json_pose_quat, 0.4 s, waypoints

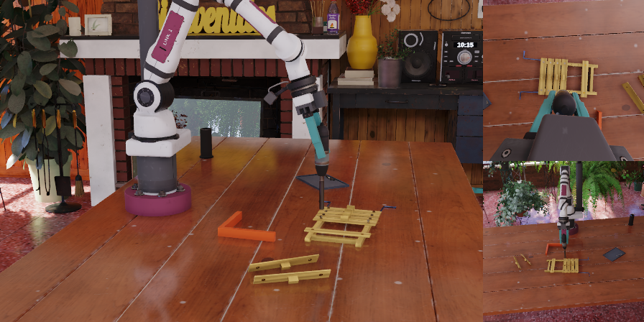R 426 -69 176, 31 -4 -95, -15 -99 -1, 33. Camera 556 -1611 514, -20 95 -23, 98 20 -1
{"arm": {"position": [0.426, -0.069, 0.176], "rotation": [0.007, 0.984, -0.077, 0.158], "gripper": 0.033}}

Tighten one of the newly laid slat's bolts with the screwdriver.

{"arm": {"position": [0.427, -0.070, 0.169], "rotation": [0.008, 0.984, -0.077, 0.158], "gripper": 0.000}}
